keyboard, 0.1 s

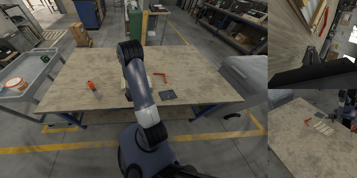R 152 633 455, 78 41 47, 3 -78 63, 6. Base. Camera 688, 0 80 60, 100 0 0

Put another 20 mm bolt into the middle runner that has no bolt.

> a6 r1 w1 i4 e4 j2 x6
